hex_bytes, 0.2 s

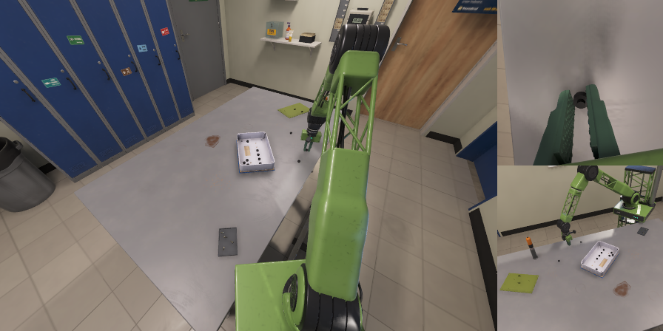R 378 734 840, -2 99 -10, -97 0 24, 16. Base. Head -4 46. Camera 745, 0 72 69, 100 0 0

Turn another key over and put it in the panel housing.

8058037F58009B17FDEEB800800800800800
